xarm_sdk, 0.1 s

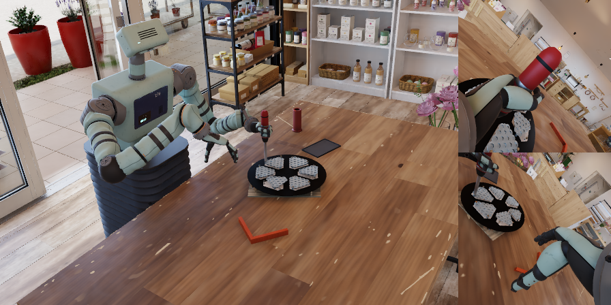R 541 -100 217, 1 0 -100, 82 57 1, 81, tips 13 -11 103, 18 87 105, 3 89 105. L 533 177 182, 50 -86 0, -86 -50 8, 0, tips 29 -53 86, 17 -30 58, 5 -30 57. Base. Camera 1442 -1170 1007, -55 68 -48, 80 60 -7
right.set_servo_cartesian([541.0, -100.1, 216.9, 179.6, 0.3, 125.0])
right.set_gripper_position(850)
right.move_thumb(13.0, -10.5, 103.0)
right.move_index(17.6, 87.4, 104.8)
right.move_middle(3.1, 89.1, 105.3)
left.set_servo_cartesian([533.0, 177.4, 181.6, 89.9, -85.5, 30.2])
left.set_gripper_position(0)
left.move_thumb(29.3, -53.1, 86.3)
left.move_index(16.5, -30.5, 58.2)
left.move_middle(4.6, -30.0, 57.2)
base.move(0.0, 0.0, 0.0)

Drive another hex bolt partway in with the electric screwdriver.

right.set_servo_cartesian([541.4, -99.8, 216.8, 179.7, 0.2, 125.0])
right.move_thumb(13.2, -10.6, 103.0)
right.move_index(17.6, 88.8, 104.0)
right.move_middle(3.1, 89.3, 105.2)
left.set_servo_cartesian([533.1, 178.4, 178.3, 80.6, -85.2, 39.5])
left.move_thumb(28.5, -55.7, 85.1)
left.move_index(17.7, -38.3, 48.0)
left.move_middle(4.8, -38.0, 48.3)
base.move(0.2, -0.2, 0.0)
